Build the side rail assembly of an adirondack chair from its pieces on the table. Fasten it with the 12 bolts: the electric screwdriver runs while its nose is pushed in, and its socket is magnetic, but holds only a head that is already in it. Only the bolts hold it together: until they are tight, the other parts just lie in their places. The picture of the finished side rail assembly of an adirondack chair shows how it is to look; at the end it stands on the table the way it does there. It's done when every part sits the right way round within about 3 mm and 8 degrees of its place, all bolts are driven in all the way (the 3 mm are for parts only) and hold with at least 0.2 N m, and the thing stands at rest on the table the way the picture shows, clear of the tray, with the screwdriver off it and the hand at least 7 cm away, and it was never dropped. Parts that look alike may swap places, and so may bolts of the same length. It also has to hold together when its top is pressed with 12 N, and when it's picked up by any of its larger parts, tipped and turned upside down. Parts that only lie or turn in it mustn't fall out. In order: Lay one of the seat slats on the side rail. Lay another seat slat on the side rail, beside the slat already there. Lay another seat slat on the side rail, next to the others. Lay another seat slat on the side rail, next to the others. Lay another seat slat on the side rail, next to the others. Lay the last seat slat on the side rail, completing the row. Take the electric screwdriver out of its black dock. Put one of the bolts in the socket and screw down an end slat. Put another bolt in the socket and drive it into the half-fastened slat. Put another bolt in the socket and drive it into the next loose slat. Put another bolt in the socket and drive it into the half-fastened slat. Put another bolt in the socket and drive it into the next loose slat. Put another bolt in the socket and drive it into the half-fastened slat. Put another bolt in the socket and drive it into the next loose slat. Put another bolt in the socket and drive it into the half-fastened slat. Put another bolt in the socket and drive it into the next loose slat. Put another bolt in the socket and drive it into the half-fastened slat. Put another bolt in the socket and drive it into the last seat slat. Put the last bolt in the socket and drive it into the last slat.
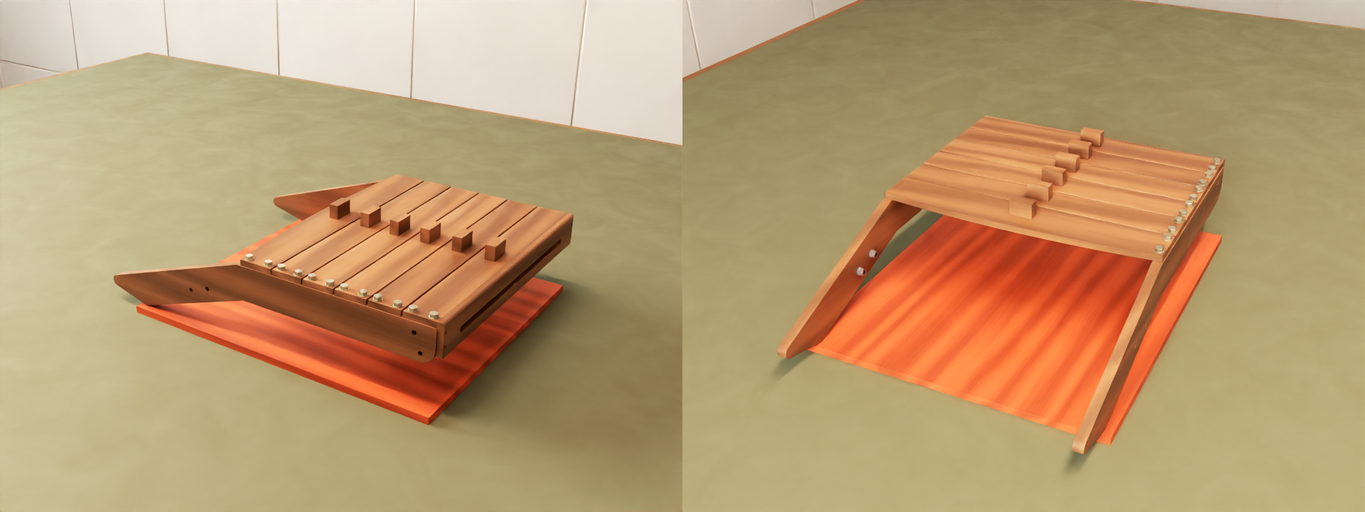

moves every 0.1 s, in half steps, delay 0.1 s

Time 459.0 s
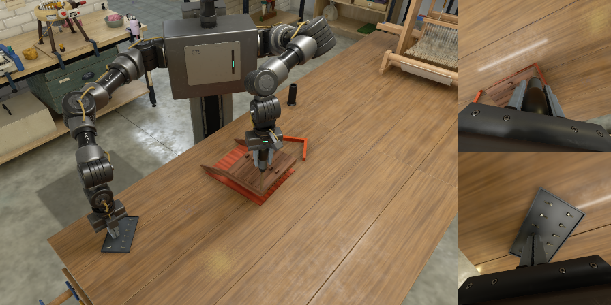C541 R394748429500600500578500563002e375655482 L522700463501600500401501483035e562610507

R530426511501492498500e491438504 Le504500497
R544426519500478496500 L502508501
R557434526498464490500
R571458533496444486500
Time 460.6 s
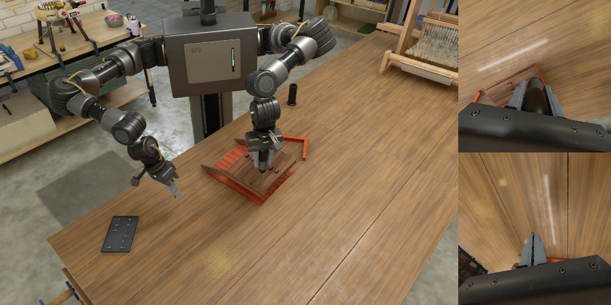C541 R451725454542591491430538561002e368642485 L522701463501600500401501483035e562610506

R590490539454422485500e518510492
R590488539450422487500
R590488539446424487500
R591486537443426488500
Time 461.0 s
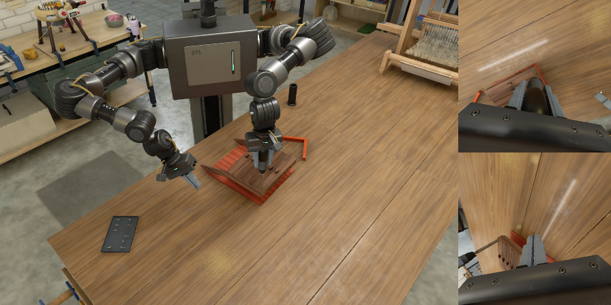C541 R468723462555583489417556504002e372644483 L521701463501600500401501483035e561611506

R589490536441428487500 L502510501
R589488536439430488500e539520482
R589488538436434489500
R590488539433436489500
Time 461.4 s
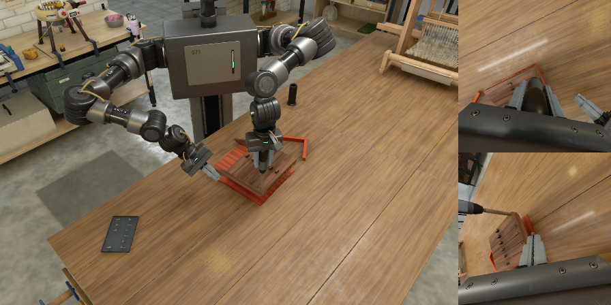C541 R485720469567573487434551445002e379648480 L522701463501600500401501483035e562611506

R588490540433438489500
R587492537435442490500 L500508500
R581498532438452492500e554532488
R574512523451464494500
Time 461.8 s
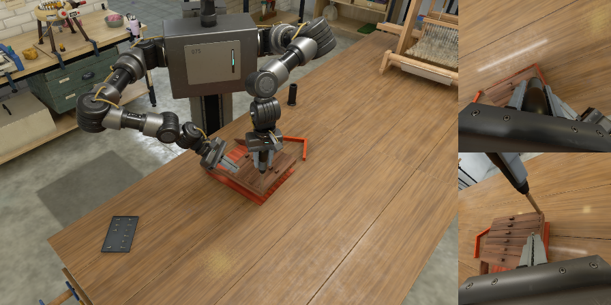C541 R500719476576564486462525411002e388654477 L522701463501600500401501483035e562611506

R563524513464474495500
R547538505480484496500
R532540499
R517538498
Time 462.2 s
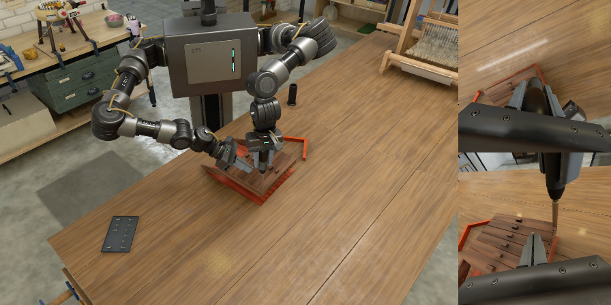C541 R514723479581557485482501402002e398661476 L522701463500600500402500483035e562611506

R508532498500500500500
R503522499 L500504500
R501516498 L500500500
R501508498 L500498500
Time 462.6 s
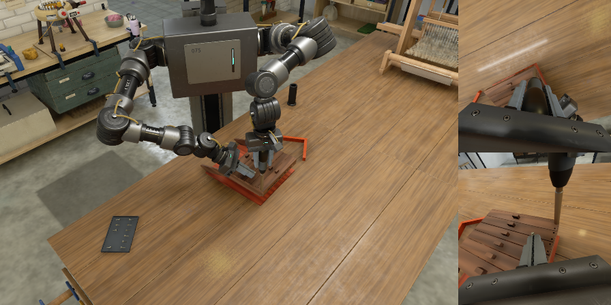C541 R515729479581557485482500402002e400667476 L522701463501600500401501483035e562611506

R500504500 L500498500
hold
hold
R500500500
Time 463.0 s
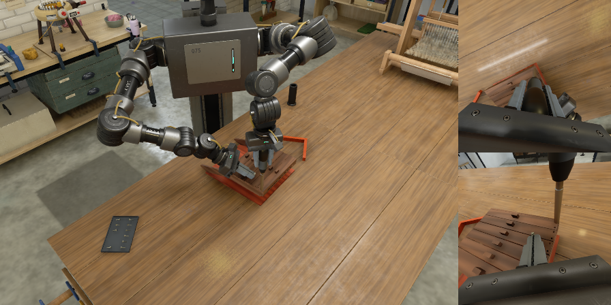C541 R515730479581557485482501402002e400668476 L522701463501600500401501483035e562610506

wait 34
L500500500
L500498500
L500494500
R500500500 L500492500
L500488500
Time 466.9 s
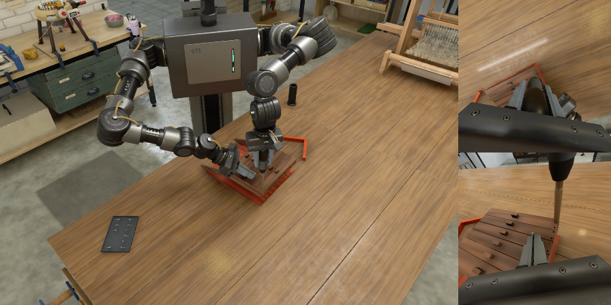C541 R515730478581557485482501402002e400668476 L522701463500600500401500483035e562610506

L499484502
L499480502
R500496500 L497478501
R498490499 L496474500
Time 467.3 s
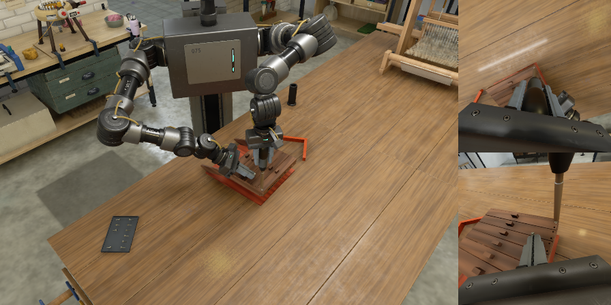C541 R515730478581557485482501402002e400668476 L522698463500600500401501483035e562609507

R490482493e490480497 L490462502
R481478485500496496500 L481450501
R472472476499492488500 L468440505
R466470471500488482500 L453438507
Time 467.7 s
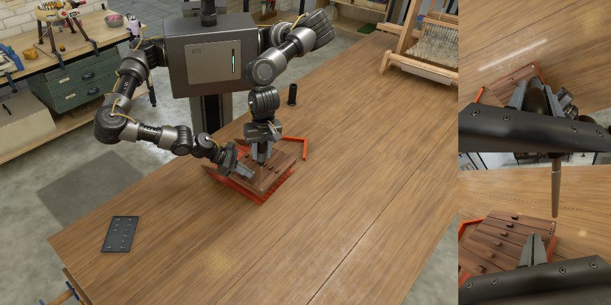C541 R513727477582556487483501401002e398665476 L520691463500600500401500483035e560605508

R460472465501482473500 L440444507
R455474460501476464500 L434456505
R454480459501472455500 L432472505
R455484465500470453500 L436486505
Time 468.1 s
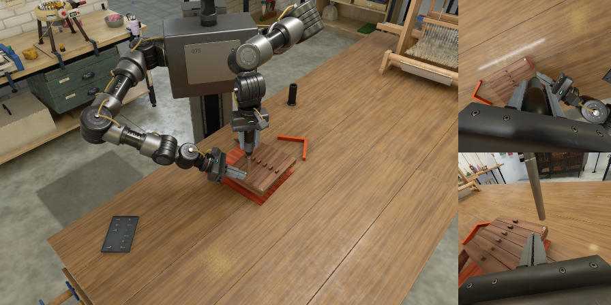C541 R507722471590543496494503400002e386667479 L510682465500600500401500483035e551600510

R462490473498472456500 L445496505
R471492478499478463500 L459502505
R481496485500486475500 L473504504
R489496492500490482500 L485502503
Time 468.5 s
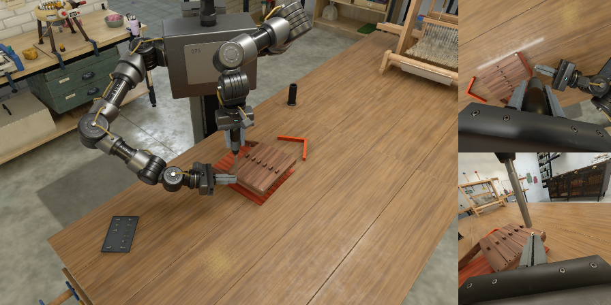C541 R499719465598516513513502401002e380677484 L499680465501600500401501483035e543600509

hold
R498500499
hold
hold
hold
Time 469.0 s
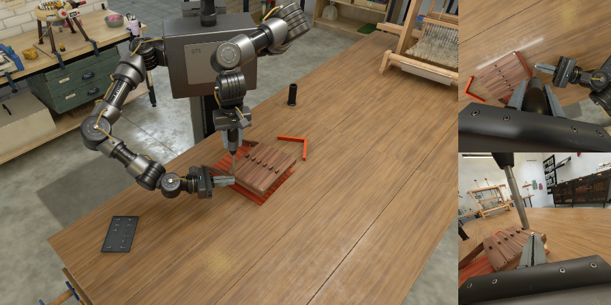C541 R497719464598508517517501401002e381680485 L497681466500600500401500483035e541600509

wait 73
L498500499
L499504493
L499508488
L502510488
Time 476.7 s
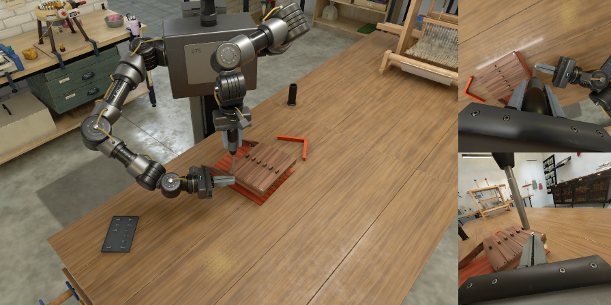C541 R497719464598508517517501401002e381680485 L497681465500600500401500483035e541600509

L502510492
L501508498
L500506500e501500503
L499506502
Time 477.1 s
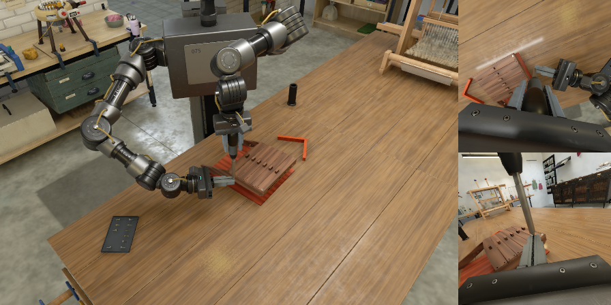C541 R497719464598508517517501401002e381680485 L497684463500600500401500483035e540602508

L499508502
R500494500 L499510502
L501510503
R502494501499500497500 L502510501
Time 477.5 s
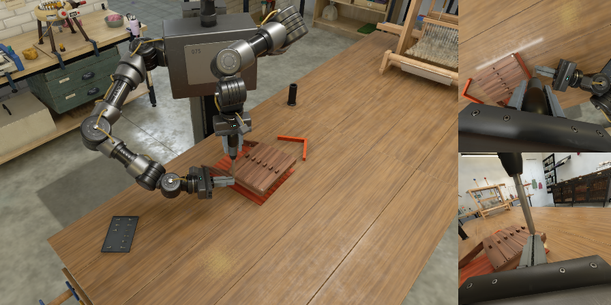C541 R497720464598509517517501401002e381680485 L497684463500600500401500483035e540602508

L502510501
hold
L499508502
hold
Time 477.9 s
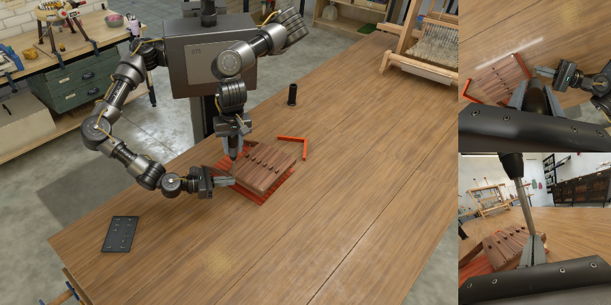C541 R498720464598509517517500401002e381680485 L497685463500600500401500483035e540603508

hold
R500494500
hold
hold
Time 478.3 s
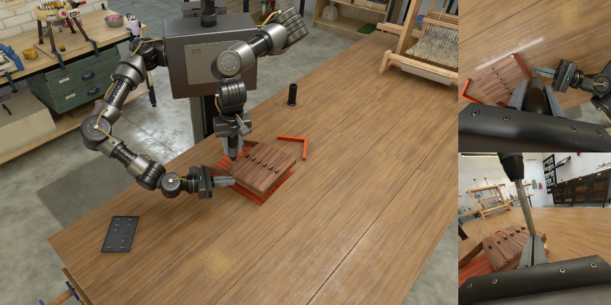C541 R497719464598509517517500401002e381680485 L497686463500600500401500483035e540603508

L500504500
L500500500
L500496500
L499496502
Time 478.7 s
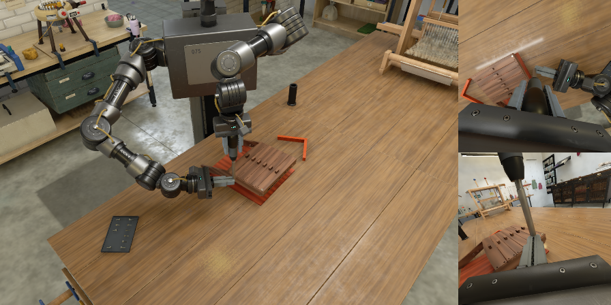C541 R497719464598509517517500401002e381680485 L497686463501600500401501483035e540603508

L499498502
hold
hold
hold
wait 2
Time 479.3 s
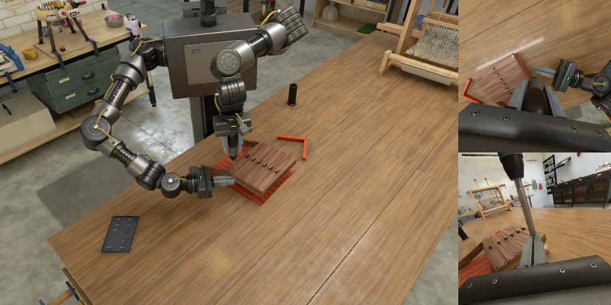C541 R497719464598508517517500401002e381680485 L497685463501600500401501483035e540602508

hold
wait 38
R502500501500500500514
R502500501500500500508
hold
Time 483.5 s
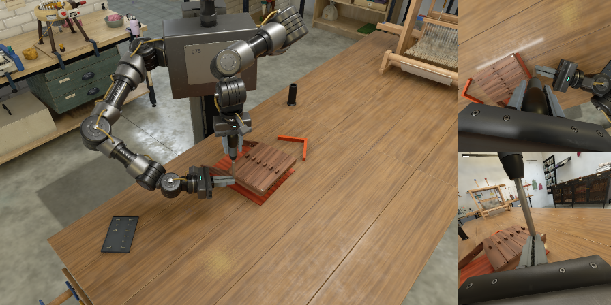C541 R497719463598508517517500401010e381680485 L497685463501600500401501483035e540602508

R499500502
L502498501
hold
hold
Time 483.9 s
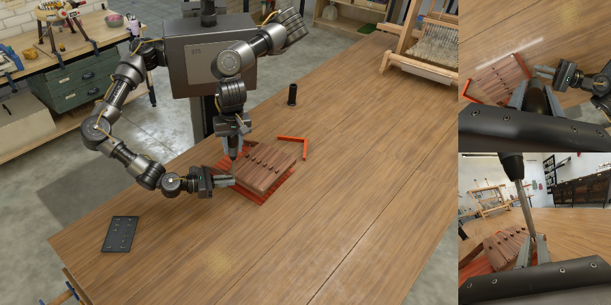C541 R498719464598508517517500401010e381680485 L497685463500600500401500483035e540603508

hold
R497500501
R492500498
R485500499
R475498496504500502500
R463498494509502505500 L504498502
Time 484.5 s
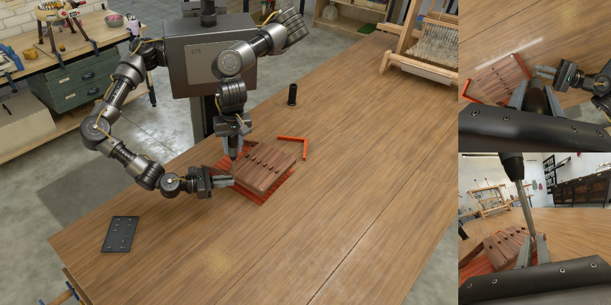C541 R496719463598508517517500401010e380680485 L497685463500600500401500483035e540603508

R451498490518504512500 L510500503500500500500
R441502487528506519500e458464507 L522504505
R435504486541508529500 L537510506
R431508486554512535500 L553514508
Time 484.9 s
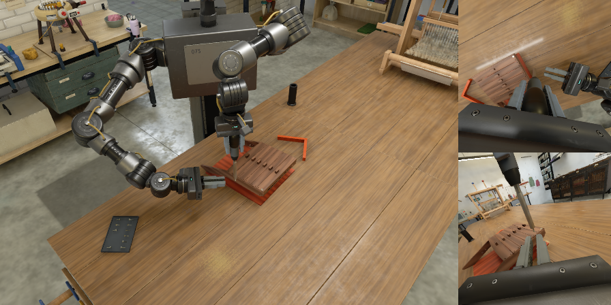C541 R489719462598512516515509402009e373676487 L498686464500600500401500483035e542603508

R427508484563518543500 L565516510
R425510483567524545500 L568518513
R425510483568528547500 L564516511
R424512485568532547500 L553514510
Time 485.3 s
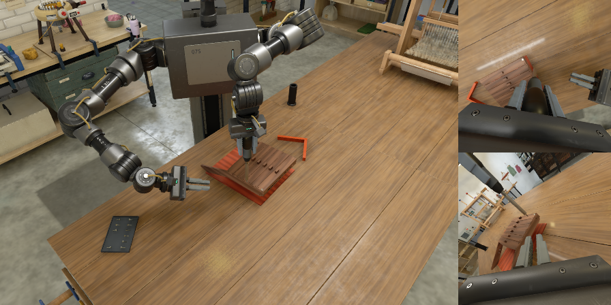C541 R476720459594530514499546411009e365667489 L508689465500600500401500483035e553604508

R423508484566536546500 L537508506
R421508483564542545500 L524506506
R421508483561546546500e486448506
R421508483559550547500 L504500502
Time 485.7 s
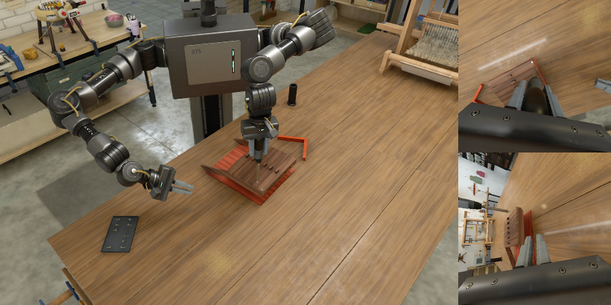C541 R461722456585551512464574443009e359658491 L518691467500600500401500483035e561605509

R423508484555552545500
R423510484551556545500
R421510483549560544500
R420508480546564545500
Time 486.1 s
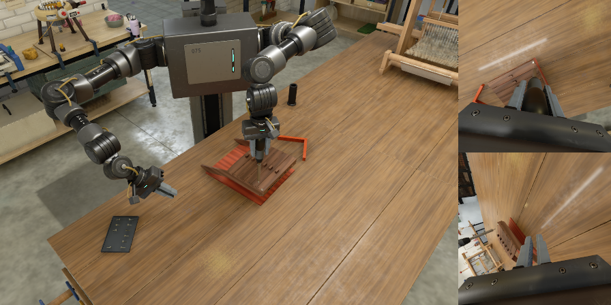C541 R446724452571570510431571490009e357650492 L519692467500600500401500483035e562605509

R419506482543566543500
R421506483537568542500
R419506482532572542500
R420506480528574542500e513474493
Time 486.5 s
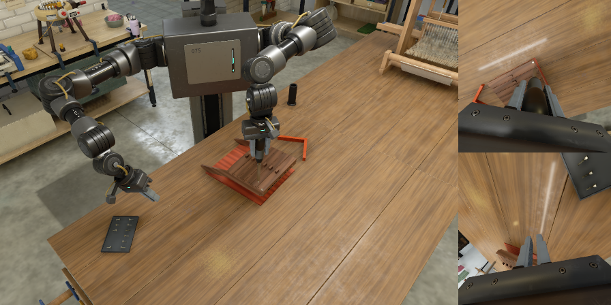C541 R428726449550587507422541547009e357645492 L519692467500600500401500483035e562605509

R420506480524576540500
R419506482520578540500
R419506482515578540500
R424508482510574537500
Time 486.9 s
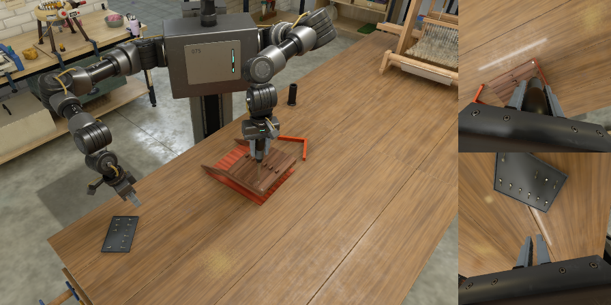C541 R413727445528596503449512585009e359642491 L519692467500600500401500483035e562605509

R432516484505568532500
R441528487504558527500
R455538492502544522500
R467544494500532516500e515516490
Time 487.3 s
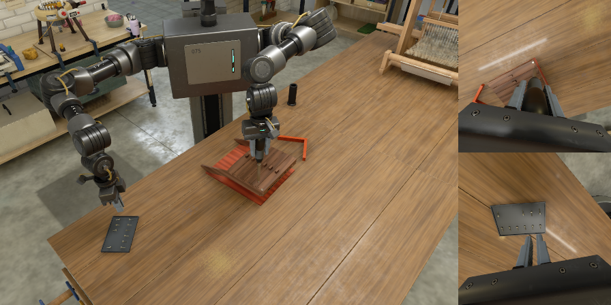C541 R400729442509600500487501599009e361642489 L519692467500600500401500483035e562605509

R483546498500518509500
R494544499
R500534500
R500524500
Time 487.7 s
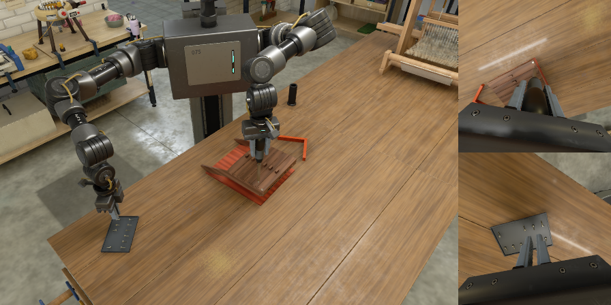C541 R395737441500600500506500600009e364646488 L519692467500600500401500483035e561605509

hold
hold
hold
hold
hold
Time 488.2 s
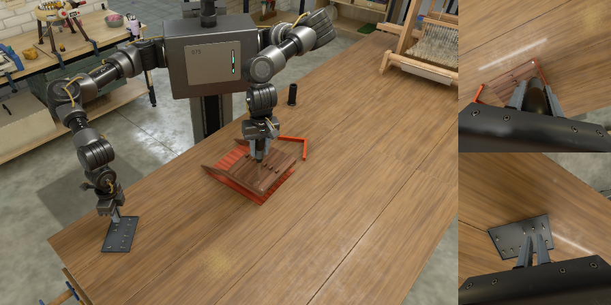C541 R395742441500600500506500600009e364647487 L519692467500600500401500483035e561605509

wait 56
R500502500 L500500500
R502508501 L500502500
R503518499500502500500 L501508498
R503528499 L499516497e498504495
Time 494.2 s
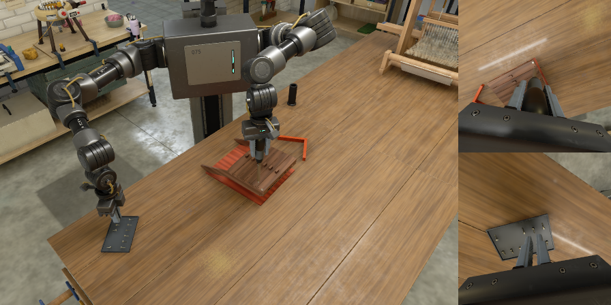C541 R395742441500600500506500600009e364648487 L519692467500600500401500483035e561605509

R503532499 L500520496
R501528498 L499516497
R500524500 L500512500
R500518500 L500508500
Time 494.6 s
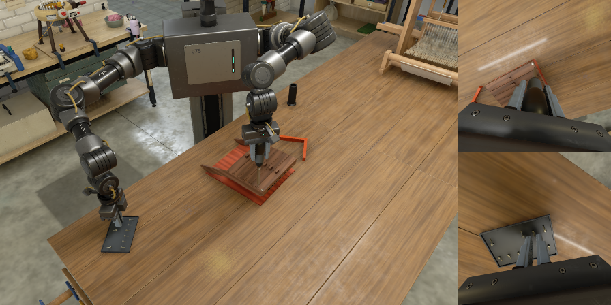C541 R395748441500600500507500600009e365651486 L519696466500600500401500483035e561607508

R499512502 L502506501
R499508502 L502506501
hold
L499504502
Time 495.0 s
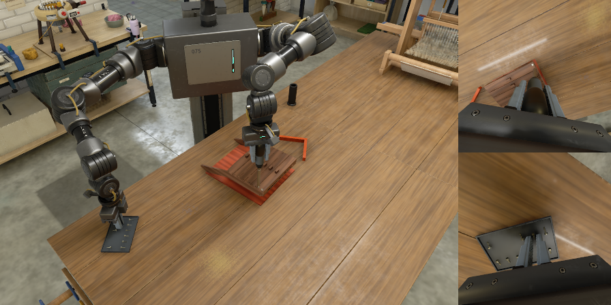C541 R395750441500600500507500600009e366653486 L519698466500600500401500483035e561608507

hold
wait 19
R500500500500500500497
L500500500
R500500500500500500497 L500502500
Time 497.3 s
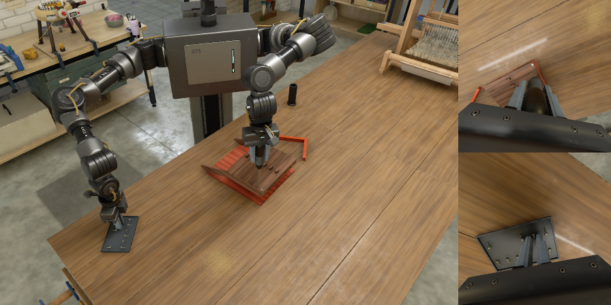C541 R395750441500600500507500600009e366653486 L519698466500600500401500483035e561608507

R502500501500500500497 L500504500
L499504502
R500500500500500500497 L499504502
R500500500 L500504500
